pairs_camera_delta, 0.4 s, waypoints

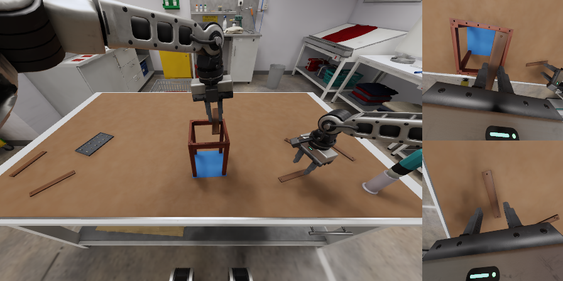R 350 97 543, 0 72 69, -30 -66 69, 46. L 14 -76 458, 11 72 69, 99 -7 -9, 22. Base. Head 0 44. Camera 522, 0 -72 -70

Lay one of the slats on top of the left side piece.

R: position x=+0 y=+0 z=+0 rotation rx=+0.0 ry=-0.1 rz=+0.0 | L: position x=+36 y=+5 z=+20 rotation rx=+0.2 ry=-7.3 rz=+1.4 grip=-3 | base forward=+0 left=+0 turn_left=+0.0
